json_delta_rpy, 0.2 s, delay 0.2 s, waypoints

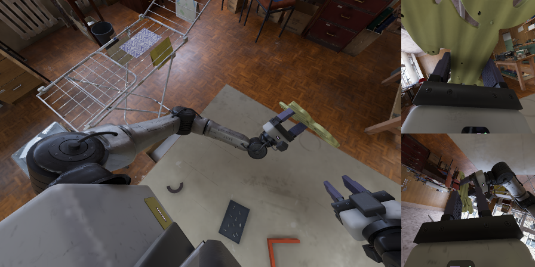R 457 -195 356, 57 46 -68, -82 33 -46, 30. L 600 -22 295, 79 -11 60, 23 -86 -45, 65. Base. Head 48 69. Camera 197 41 723, 24 27 -93, 74 -67 0

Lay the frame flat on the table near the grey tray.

{"right": {"position": {"x": 9.6, "y": 32.8, "z": 51.4}, "rotation": {"roll": -8.1, "pitch": -20.4, "yaw": 14.8}}, "left": {"position": {"x": -10.5, "y": -22.7, "z": 24.8}, "rotation": {"roll": -0.8, "pitch": -14.6, "yaw": 1.3}, "grip": 0.55}, "base": {"forward": -0.1, "left": 0.2, "turn_left": 0.1}}
